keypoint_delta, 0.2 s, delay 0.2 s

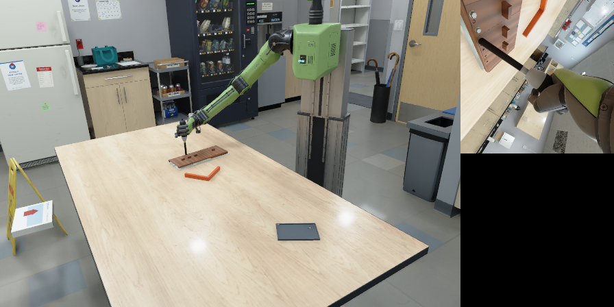R -333 619 1748, -95 5 -31, 31 3 -95, 0, tips 35 64 102, 20 38 67, 5 37 67, -10 35 60. Base. Camera 778, -2 40 92, 100 4 0

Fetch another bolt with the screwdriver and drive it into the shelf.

R500502500500501502500501502t500501499i501506491m501510493r499509494 B500500500
